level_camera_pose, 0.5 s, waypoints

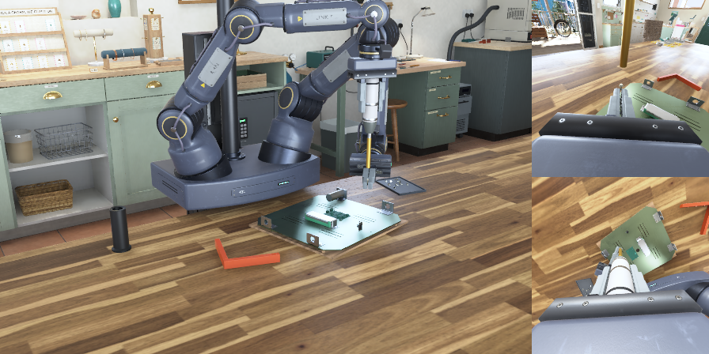R 254 289 1442, 0 100 0, -97 -1 -25, 35. L 257 494 1457, -22 23 -95, -97 0 23, 2. Base. Camera 614, -1 31 95, 100 2 0
R563572610500600500403499475035 L564624614478523405403500523002 B500500500

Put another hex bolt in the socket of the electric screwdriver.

R564579611500600500403500475000 L564624614478523405403500522000
